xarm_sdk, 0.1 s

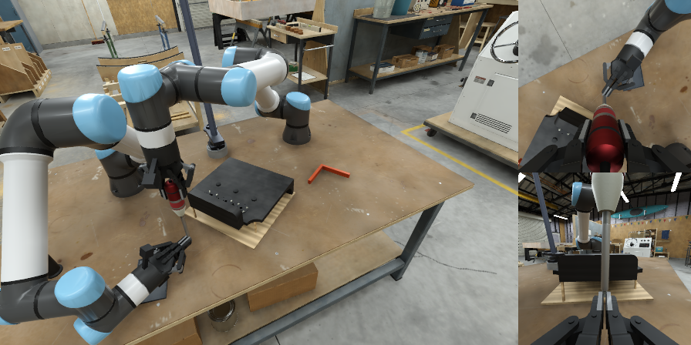R 548 -260 92, -50 86 0, 86 50 0, 2. L 541 -238 291, 0 -3 -100, -44 -90 3, 37. Camera 1076 -217 724, -72 29 -63, 41 91 -5
right.set_servo_cartesian([548.3, -260.3, 91.9, -61.9, -89.9, 2.1])
right.set_gripper_position(24)
left.set_servo_cartesian([541.3, -238.4, 291.0, 178.4, -1.0, -26.0])
left.set_gripper_position(368)

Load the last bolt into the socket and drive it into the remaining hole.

right.set_servo_cartesian([542.4, -259.6, 93.9, -29.5, -89.7, -30.5])
right.set_gripper_position(27)
left.set_servo_cartesian([540.6, -238.2, 290.0, 178.2, -0.5, -32.5])
left.set_gripper_position(270)
